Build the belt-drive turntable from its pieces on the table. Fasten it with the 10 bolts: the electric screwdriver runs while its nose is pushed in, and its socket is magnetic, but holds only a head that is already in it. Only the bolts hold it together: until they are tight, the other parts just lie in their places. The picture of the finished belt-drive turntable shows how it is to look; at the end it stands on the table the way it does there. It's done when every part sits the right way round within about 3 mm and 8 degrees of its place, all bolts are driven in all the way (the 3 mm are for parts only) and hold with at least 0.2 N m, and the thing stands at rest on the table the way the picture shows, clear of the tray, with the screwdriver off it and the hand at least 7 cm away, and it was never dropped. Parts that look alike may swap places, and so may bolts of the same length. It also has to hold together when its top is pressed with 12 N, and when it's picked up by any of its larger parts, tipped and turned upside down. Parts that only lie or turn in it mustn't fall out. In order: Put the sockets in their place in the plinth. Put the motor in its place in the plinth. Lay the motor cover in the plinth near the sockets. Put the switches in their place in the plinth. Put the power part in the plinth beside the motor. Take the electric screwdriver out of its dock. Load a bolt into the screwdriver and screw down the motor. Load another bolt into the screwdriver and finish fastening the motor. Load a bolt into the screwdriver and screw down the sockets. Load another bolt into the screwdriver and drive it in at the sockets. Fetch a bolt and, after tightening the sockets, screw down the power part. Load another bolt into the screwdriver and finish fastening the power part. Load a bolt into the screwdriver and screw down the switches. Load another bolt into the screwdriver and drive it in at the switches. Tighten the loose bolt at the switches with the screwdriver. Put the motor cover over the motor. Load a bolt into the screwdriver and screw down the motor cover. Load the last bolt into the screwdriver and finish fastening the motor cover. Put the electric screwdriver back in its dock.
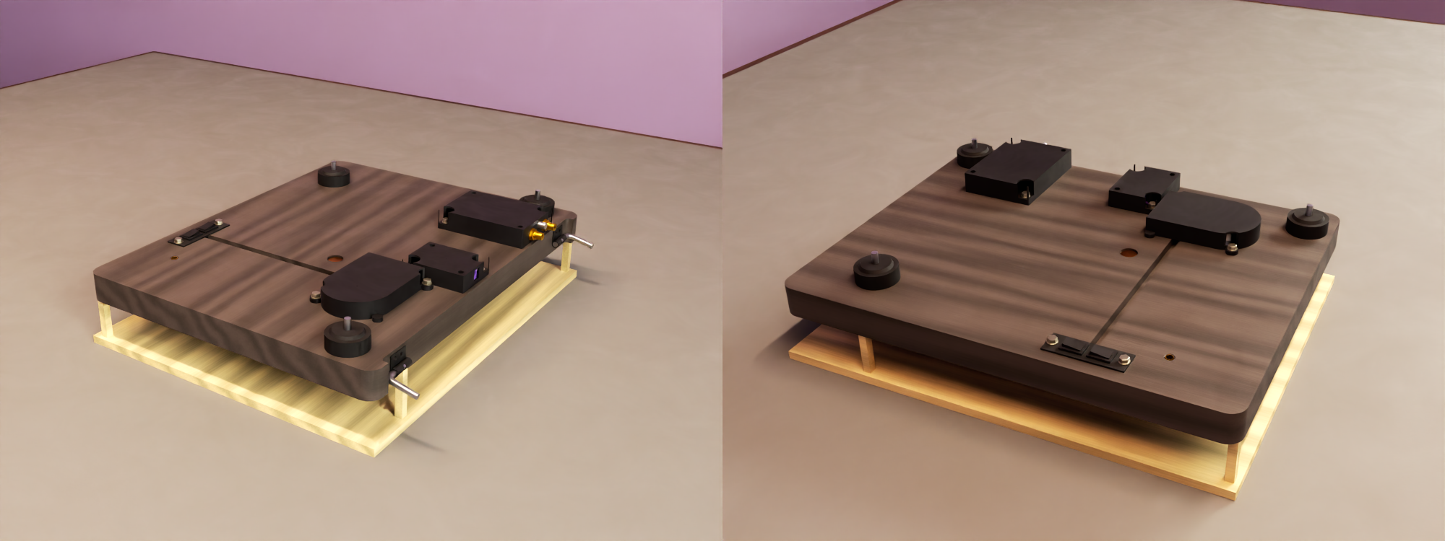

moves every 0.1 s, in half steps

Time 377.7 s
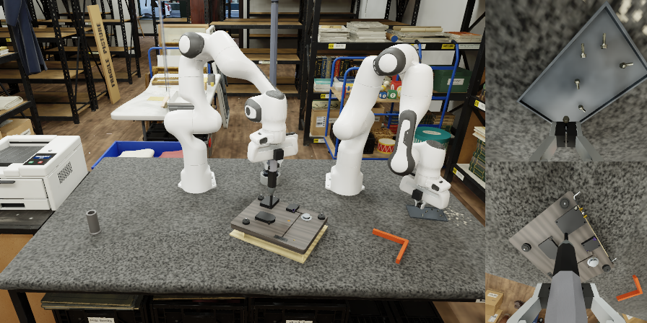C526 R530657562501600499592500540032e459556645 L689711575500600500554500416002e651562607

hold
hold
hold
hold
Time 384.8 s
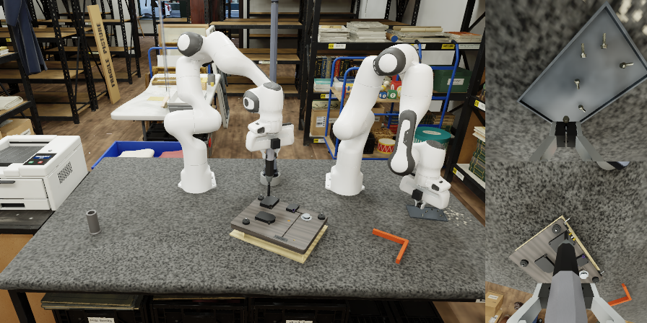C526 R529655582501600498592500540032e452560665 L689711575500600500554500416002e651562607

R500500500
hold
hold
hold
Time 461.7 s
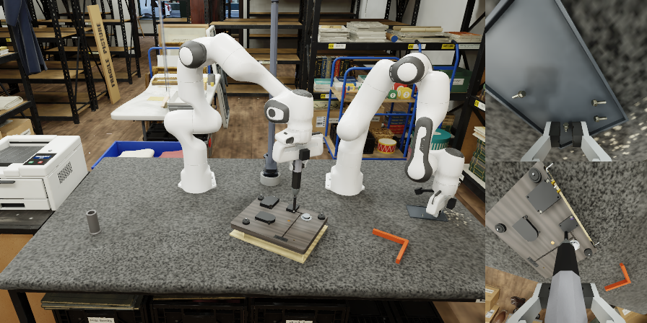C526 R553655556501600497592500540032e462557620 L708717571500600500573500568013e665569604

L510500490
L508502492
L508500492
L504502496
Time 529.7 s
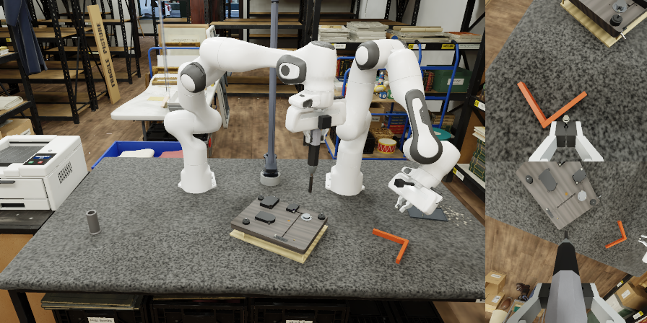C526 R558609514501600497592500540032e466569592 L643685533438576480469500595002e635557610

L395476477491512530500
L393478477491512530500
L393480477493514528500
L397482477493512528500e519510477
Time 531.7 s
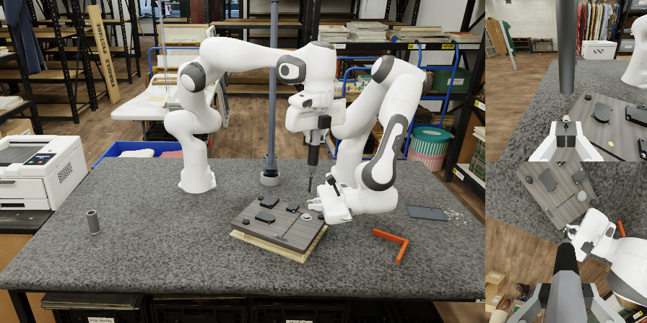C526 R558609514501600497592500540032e466569592 L557668514400509502502500600002e646573581

hold
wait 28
R500500500
R500510500
R500520500
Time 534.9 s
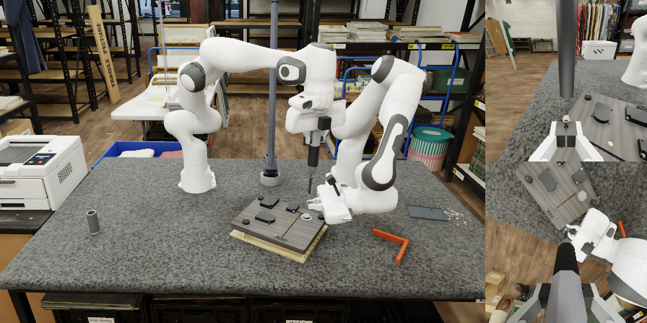C526 R558610514501600497592500540032e466569592 L557668514400509502502500600002e646573581

R500520500
R500516500
R500512498
R498510498
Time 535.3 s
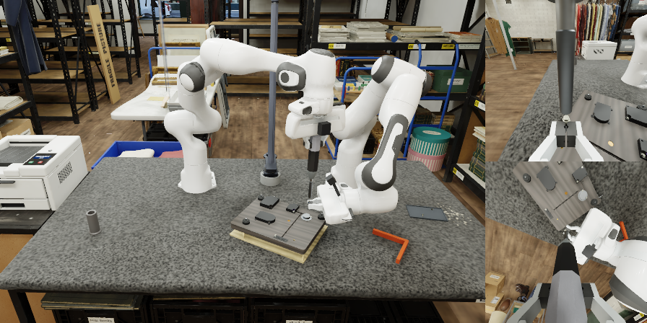C526 R558614514501600497592500540032e466569592 L557668514400509502502500600002e646573581

R498508500
R500506502 L500498500
R500504500
R500504500
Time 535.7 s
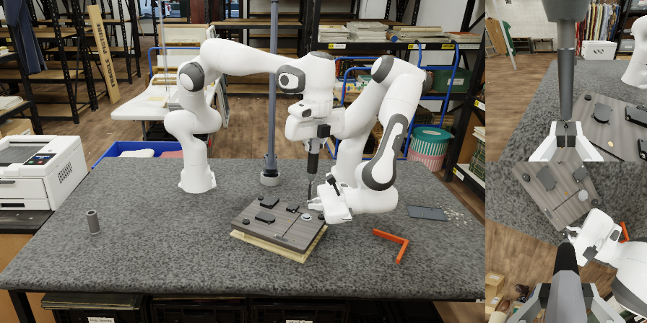C526 R558616514501600497592500540032e465569592 L557668514400509502502500600002e646573581

R500506500
R500510502
R500510502
R500514500 L500498500
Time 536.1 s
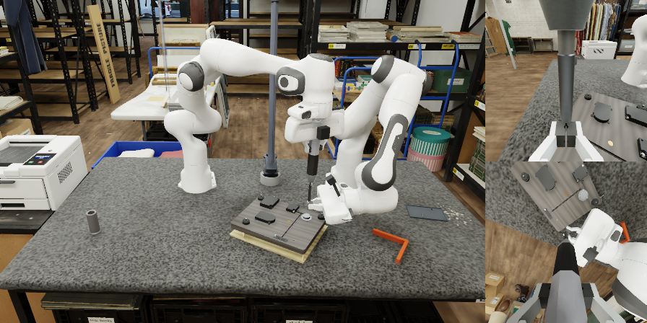C526 R558617514501600497592500540032e465568593 L557668514400510502502500600002e646573581

R500518500e496504492
R500520498
hold
hold
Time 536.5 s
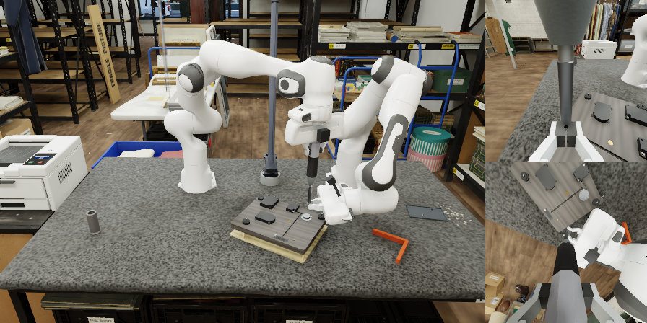C526 R558619514501600497592500540032e465569592 L557669514400510502502500600002e646573581

hold
R500506500
R500500500 L498496500500500500504
R500494502
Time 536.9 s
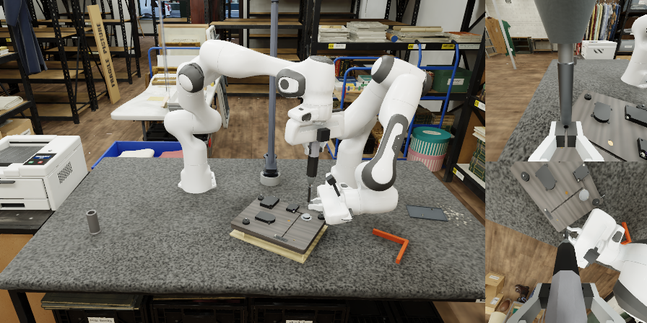C526 R558619514501600497592500540032e465569592 L557668514400510502502500600003e646573581

R500494502
hold
L502500500
hold
R500500500
hold
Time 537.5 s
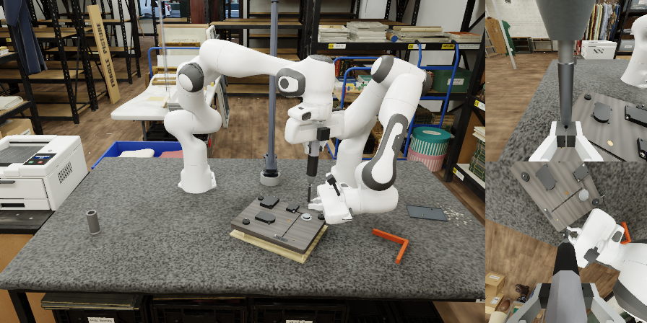C526 R558618514501600497592500540032e465569592 L557668514400510502502500600002e646573582

hold
hold
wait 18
L500500500500500500514
L500500500500500500512
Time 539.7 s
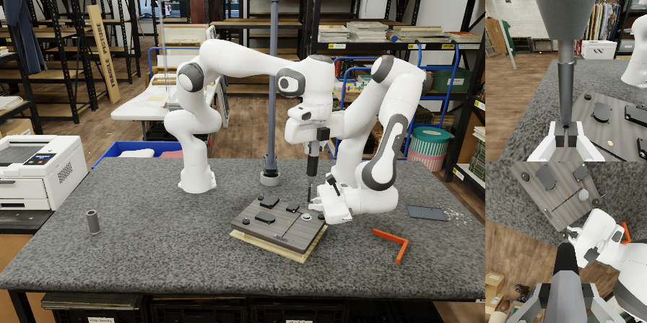C526 R558618514501600497592500540032e465569592 L557668514400510502502500600011e646573581

hold
hold
hold
hold
R500490500
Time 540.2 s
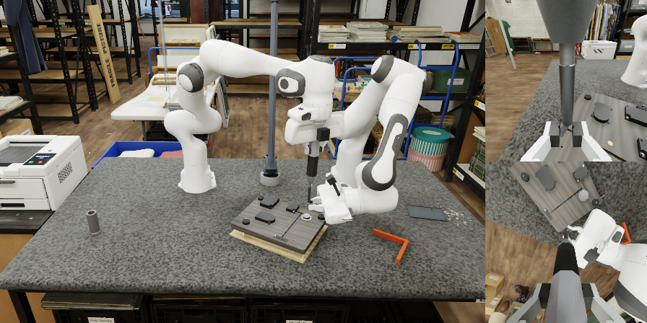C526 R558619514501600497592500540032e465569592 L557668514400510502502500600014e646573581

R500474498
R486470497 L508498500e510502502
R454484494 L528496499
R432514491 L552492498500504494500
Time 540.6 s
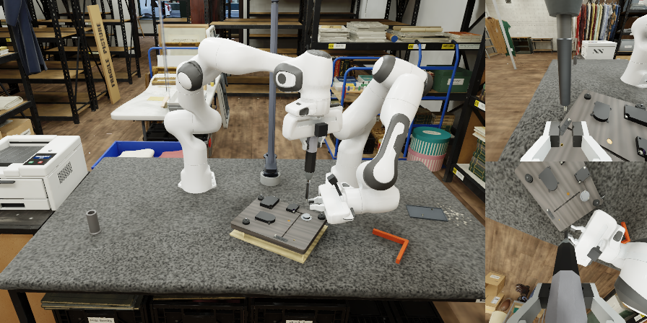C526 R554615514501600497592500540032e463567594 L560668514400510502502500600014e647573582

R427544489 L572482499499510482500
R441570491 L578476498497514472500
R459586490 L576476498496518468500
R476594493 L570480499496520466500
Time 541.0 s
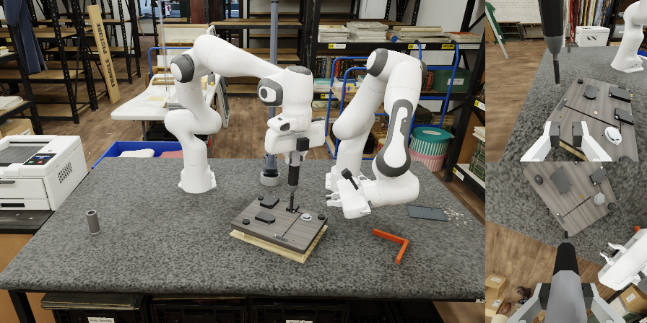C526 R542628511502600497592500540032e458563598 L575664514404526511511500599014e643566591

R488592497 L570482501494520466500
R496576498 L570482503492520466500
R500554500 L572482501490518464500
R502532502 L572480501490518464500
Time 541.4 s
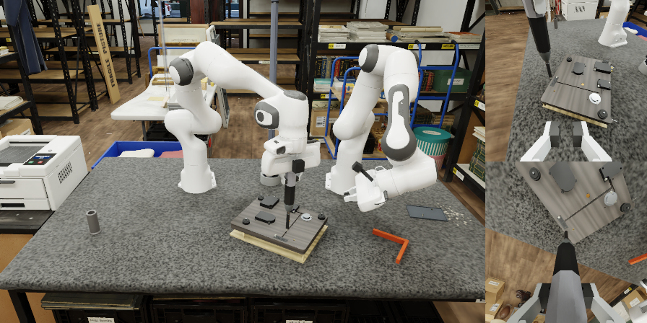C526 R540645511501600497592500540032e457565595 L590660515415549521524500597014e637561599

L572480499490520466500
L572482499490520466500
L570480497488520467500
L568478499486520467500
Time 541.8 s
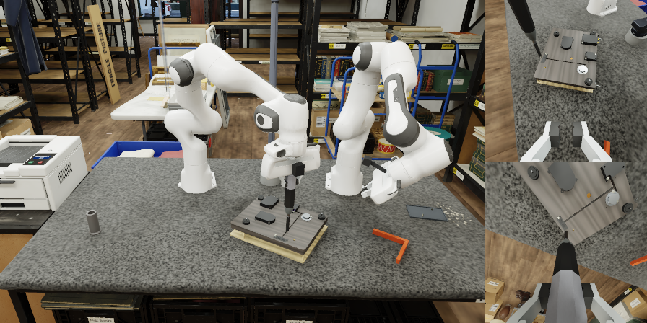C526 R541647511501600497592500540032e458565595 L605656515433569527537500593014e633559603

R500498500 L570478499485518469500
L572478501485518469500
L572478501485520469500
L572476501483520469500
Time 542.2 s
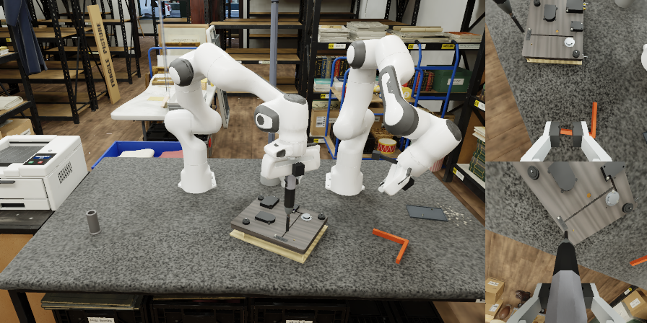C526 R541647511501600497592500540032e458565595 L619651515453585526549500587014e628557609

L572476499481518469500
L570476499479518469500
L572478497479520471500
L572478497479520471500
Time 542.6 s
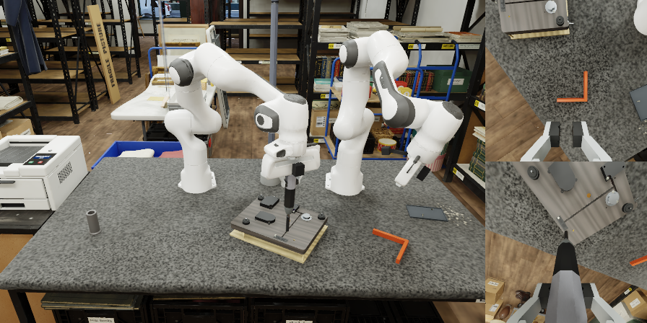C526 R541647511501600497592500540032e458565595 L634647515475595517560501580014e622555615

L572476495479518471500e463498528
L570472495477516473500
L572474499479516477500
L566478499483512481500
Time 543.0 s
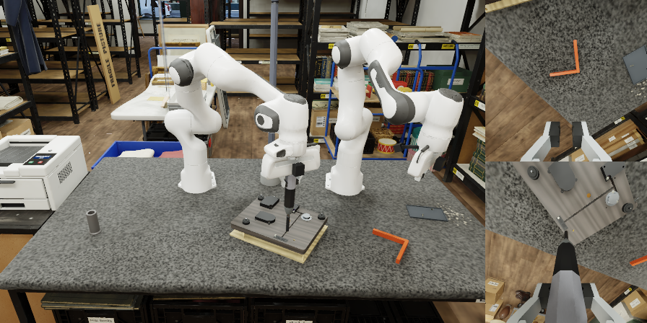C526 R541647511501600497592500540032e458565595 L649641514494600504570501571014e616555620

L550484500489508488500
L532492498
L516496499498500498500
hold
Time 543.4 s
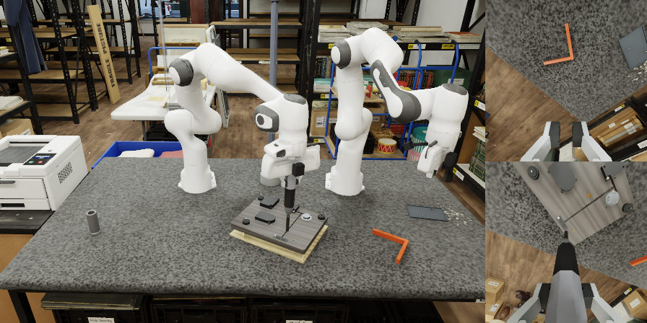C526 R541647511501600497592500540032e458565595 L657639514499600500572501569014e615555621

L498498500500500498500
hold
L500500500
hold
hold
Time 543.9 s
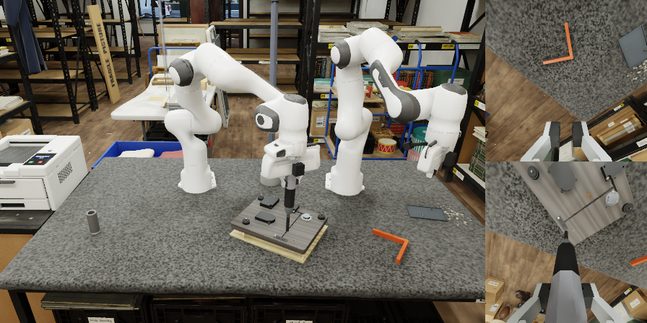C526 R541647511501600497592500540032e458565595 L657639514500600500572500569014e615555621

hold
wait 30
R500504498
R500514496
R500520496
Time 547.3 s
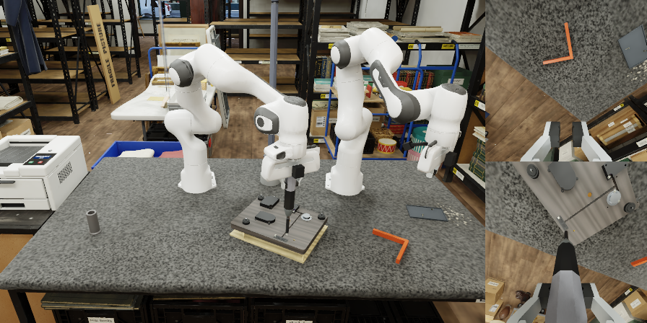C526 R540649510501600497592500540032e458566594 L657639514500600500572500569014e615555621

R498518498
R498512500
R500510502
R500506502
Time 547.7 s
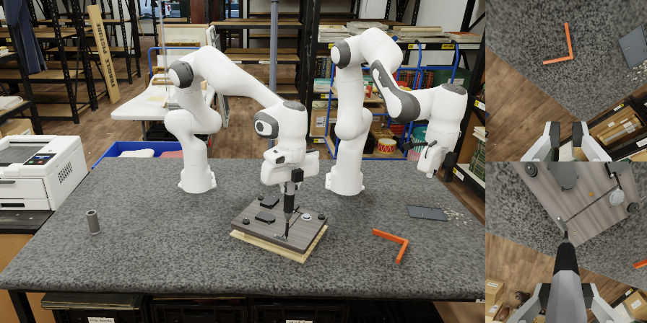C526 R540652510501600497592500540032e458567593 L657639514500600500572500569014e615555622

R500506502
R500504500
R500504500
R500502500
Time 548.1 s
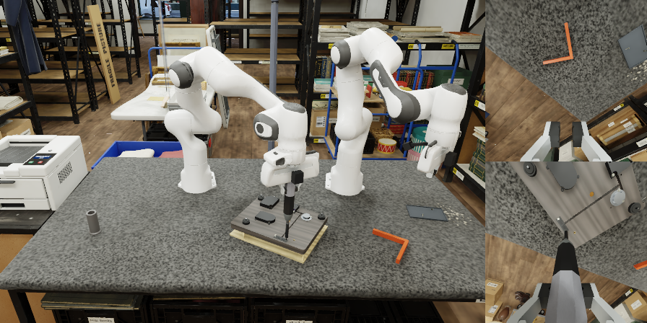C526 R540653510501600497592500540032e458567592 L657639514500600500572500569014e615555621

R500502500
hold
R500500500
R500500500
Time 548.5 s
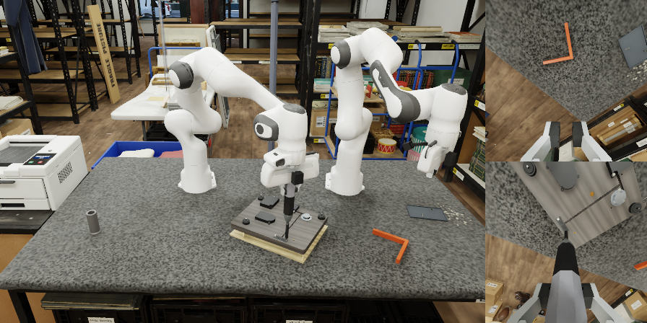C526 R540654510501600497592500540032e458567592 L657639514500600500572500569014e615555621

Re494502494
R502500500
R500500500
R500500500
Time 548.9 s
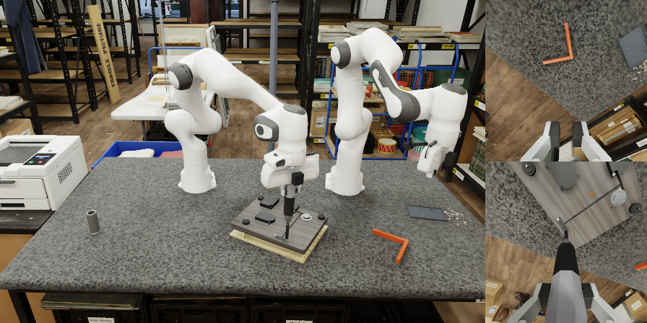C526 R541655510501600497592500540032e457568591 L657639514500600500572500569014e615555621

hold
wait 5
R502498502
R504498504
hold
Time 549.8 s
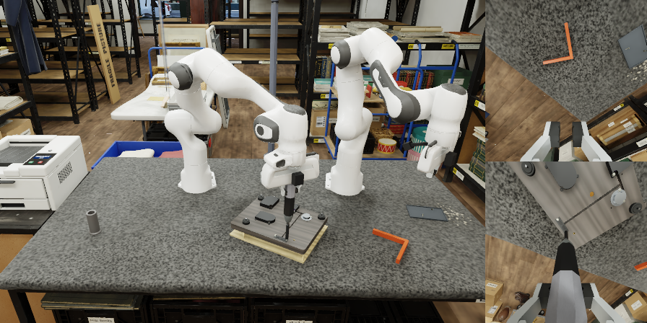C526 R541655511501600497592500540032e457568591 L657639514500600500572500569014e615555621

R500500502
hold
R498500500
R500502500
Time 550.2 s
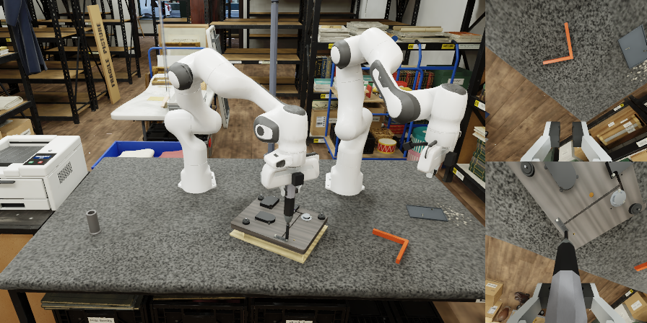C526 R541655511501600497592500540032e457568591 L657639514500600500572500569014e615555621

hold
R502502500
hold
hold
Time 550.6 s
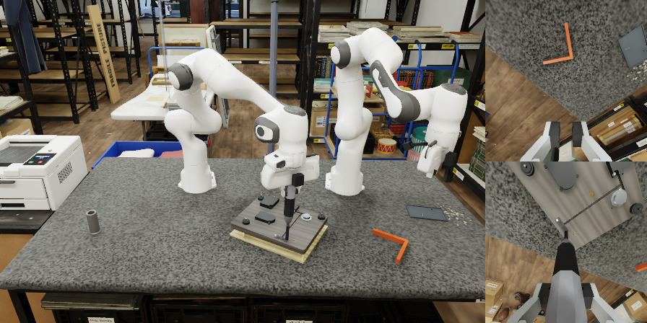C526 R541656511501600497592500540032e457568591 L657639514500600500572500569014e615555621

hold
hold
hold
hold
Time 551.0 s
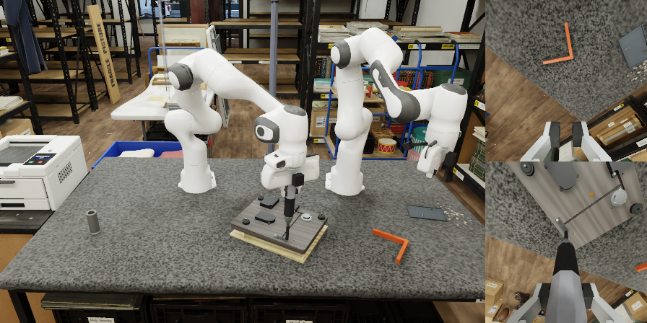C526 R541656511501600497592500540032e457568591 L657639514500600500572500569014e615555621

R500502500
R500504500
R500508500
R500510500
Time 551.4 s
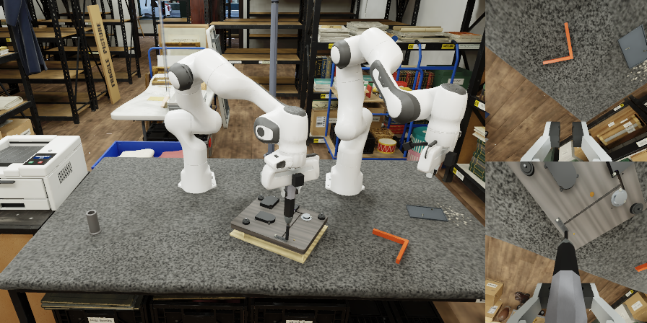C526 R541656511501600497592500540032e457568591 L657639514500600500572500569014e615555621

R500510500
R500510498
hold
R498508500
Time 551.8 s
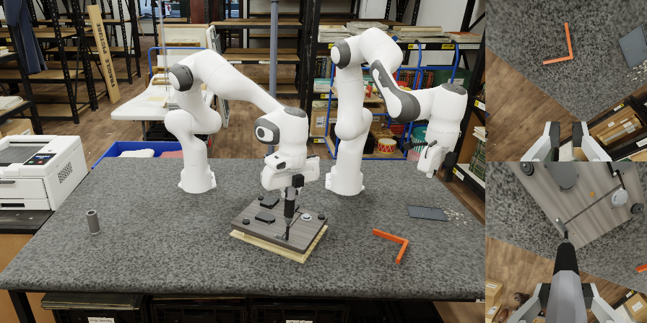C526 R541657511501600498592500540032e457568590 L657639514500600500572500569014e615555621

hold
R496508500
hold
R498506500
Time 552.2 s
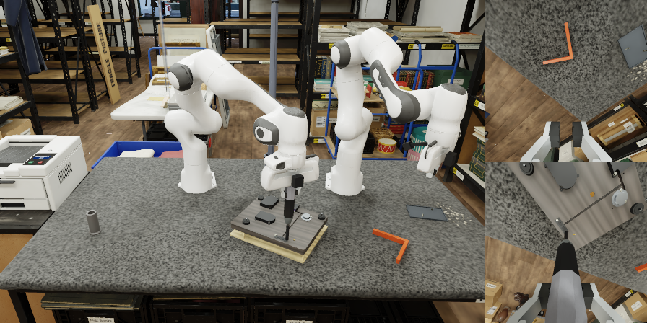C526 R541657511502600497592500540032e457568590 L657639514500600500572500569014e615555621

R500506500
hold
R500508500
hold
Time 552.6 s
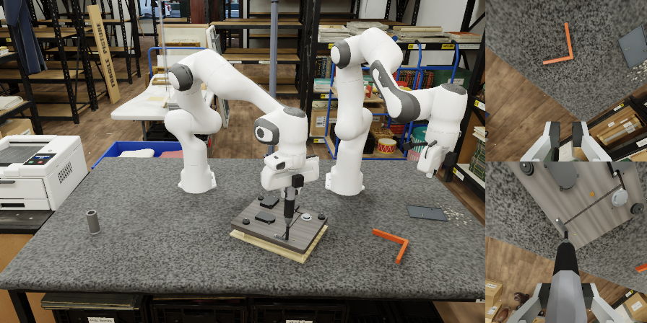C526 R541657511501600497592500540032e457568590 L657639514500600500572500569014e615555621

hold
hold
hold
R498508500
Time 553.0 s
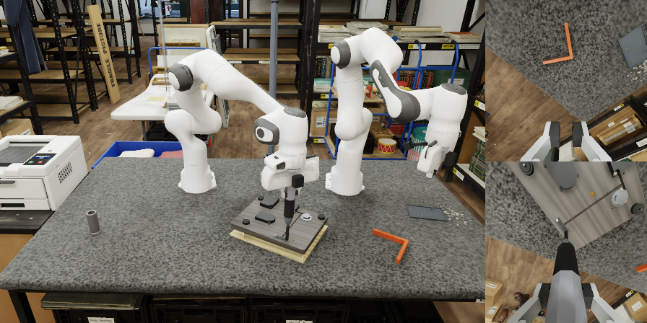C526 R541657511501600497592500540032e457568590 L657639514500600500572500569014e615555621

hold
R500508500
R500508500
hold
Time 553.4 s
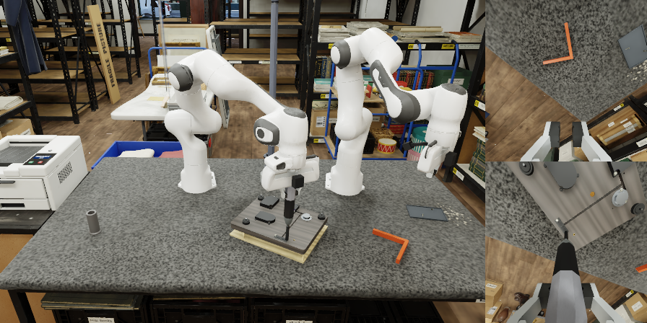C526 R541657511501600497592500540032e457568590 L657639514500600500572500569014e615555621

hold
hold
hold
hold
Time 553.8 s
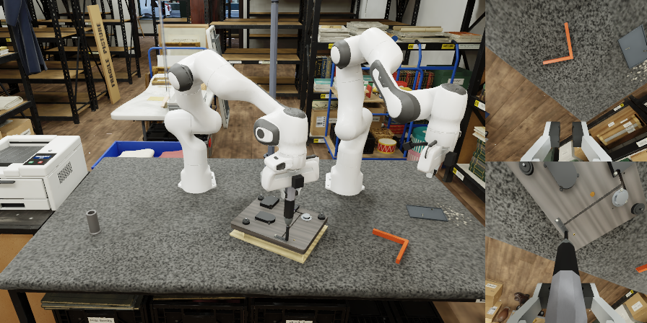C526 R541658511501600497592500540032e457568590 L657639514500600500572500569014e615555621

hold
hold
hold
R500508500
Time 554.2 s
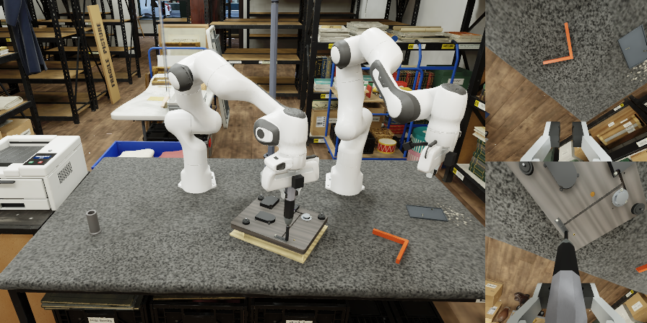C526 R541658511501600497592500540032e457568590 L657639514500600500572500569014e615555621

hold
hold
hold
hold
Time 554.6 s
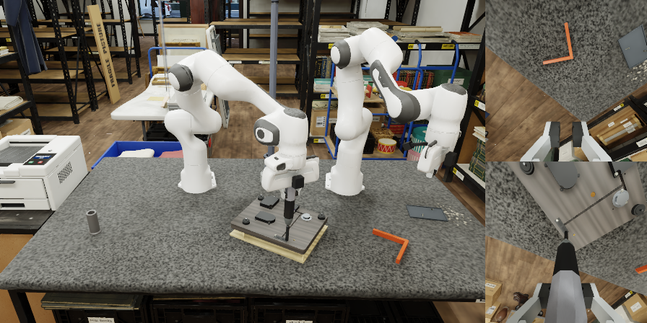C526 R541658511501600497591500541032e457568590 L657639514500600500572500569014e615555621

hold
hold
hold
hold
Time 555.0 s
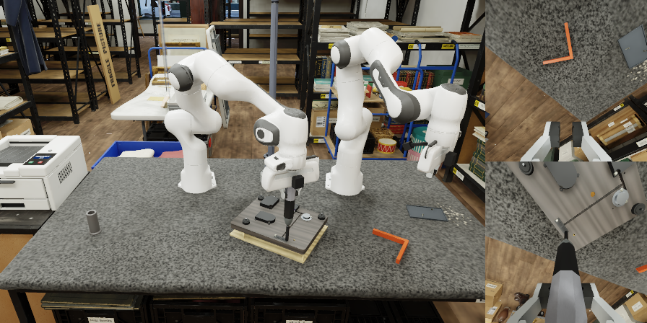C526 R541658511501600497592500540032e457568590 L657639514500600500572500569014e615555621

hold
hold
hold
hold
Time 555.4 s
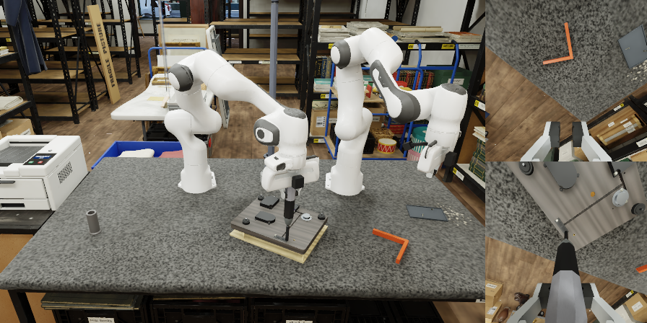C526 R541658511501600497592500540032e457568590 L657639514500600500572500569014e615555621

hold
R500504500
R502496500
R502482500
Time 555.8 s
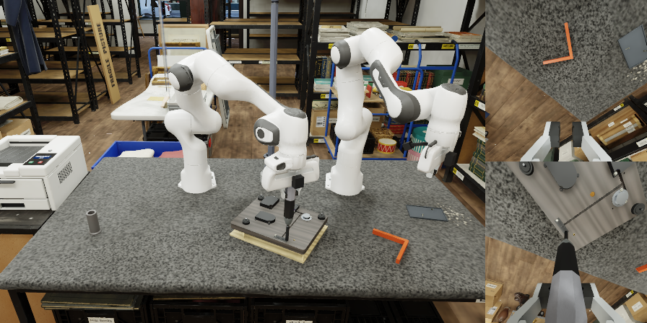C526 R541657511501600497592500540032e457568590 L657639514500600500572500569014e615555621

R500462502
R494440506498500498500
R471442515
R451462526
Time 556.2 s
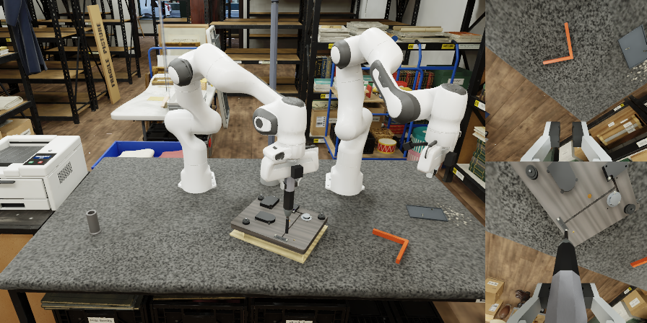C526 R539648512502600496592500540032e456564596 L657639514500600500572500569014e615555621

R449482526
R463494522
R480498511
hold
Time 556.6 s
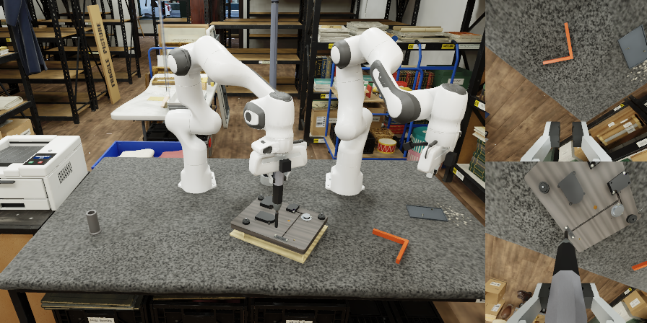C526 R531646517502600496592500540032e455560606 L657639514500600500572500569014e615555621

R500498500
hold
hold
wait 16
R500504500
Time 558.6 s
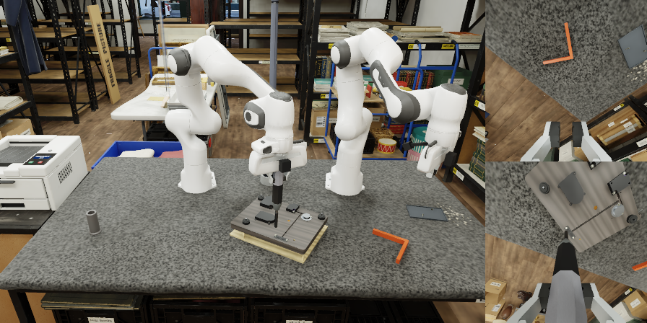C526 R531647517502600496592500540032e455560606 L657639514500600500572500569014e615555621

R500514502
R500520502
R500520502
R500516500
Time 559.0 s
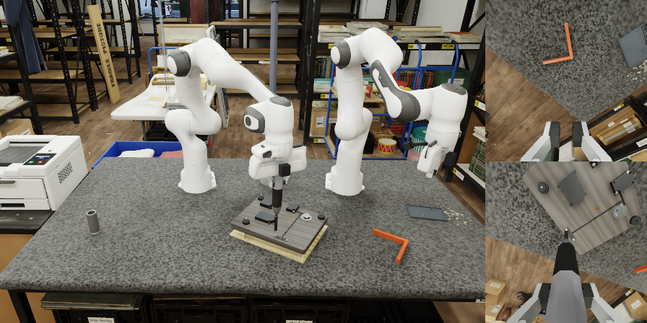C526 R531651517502600497592500540032e455560604 L657639514500600500572500569014e615555621

R500512500
R502510500
R502510500
R500508500
